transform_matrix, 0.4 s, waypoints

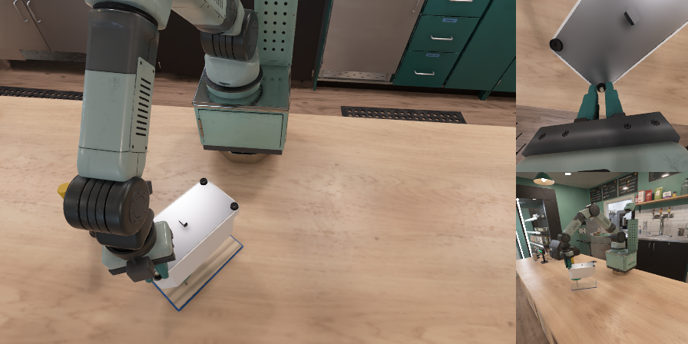R 537 -98 217, 0 0 -100, -34 94 0, 17. Camera 726 97 756, -62 -5 -78, -8 100 1
matrix: -0.940 -0.342 -0.004 0.537 -0.342 0.940 -0.001 -0.098 0.004 0.000 -1.000 0.217; gripper: 0.017

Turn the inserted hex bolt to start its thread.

gripper: 0.009
